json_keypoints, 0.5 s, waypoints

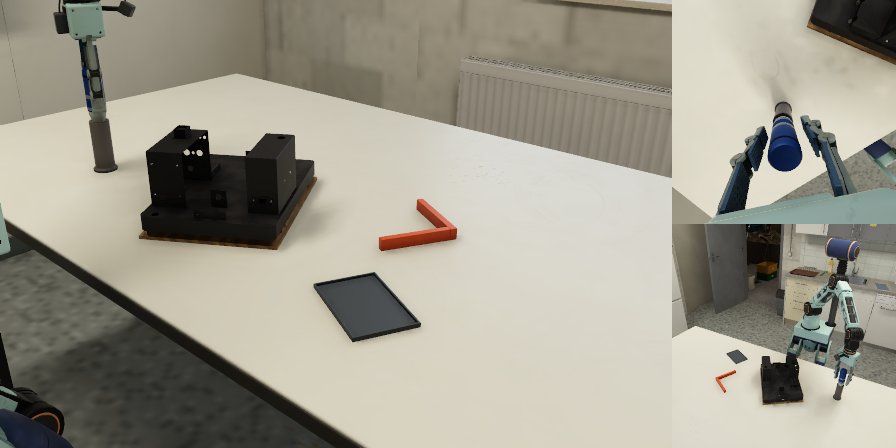R 474 335 149, 0 0 -100, -37 -93 0, 60. Base. Camera -203 -953 514, 66 62 -42, 69 -73 0
{"arm": {"points": [473.3, 335.5, 269.3, 488.6, 372.3, 149.3, 458.6, 298.0, 149.4]}, "base": [0.0, 0.0, 0.000]}

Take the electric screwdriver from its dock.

{"arm": {"points": [473.0, 335.0, 267.8, 480.8, 353.7, 147.8, 465.7, 316.5, 147.8]}, "base": [0.0, -0.2, 0.000]}
